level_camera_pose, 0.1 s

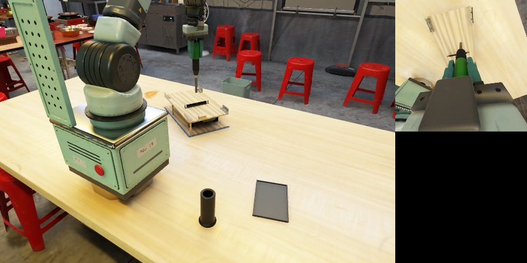R -11 303 1145, 0 100 0, 91 -1 42, 30. Camera 579, 0 51 86, 100 1 0
R497576536500600500591499542030

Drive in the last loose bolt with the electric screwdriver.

R494576524500600500590500543020
